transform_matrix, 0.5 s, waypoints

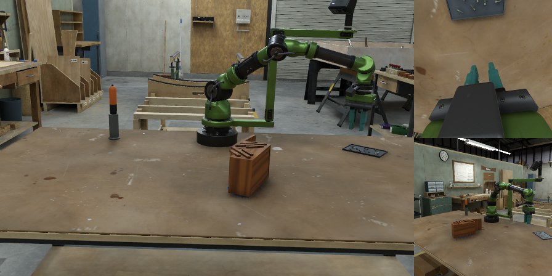R 200 503 128, 2 -3 -100, 55 83 -1, 26. Camera 1688 -30 473, -97 -1 -26, -1 100 3
matrix: -0.834 0.552 0.021 0.200 0.551 0.834 -0.030 0.503 -0.034 -0.013 -0.999 0.128; gripper: 0.026

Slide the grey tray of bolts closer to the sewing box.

matrix: -0.999 -0.028 0.032 0.120 -0.029 1.000 -0.006 0.560 -0.032 -0.006 -0.999 0.048
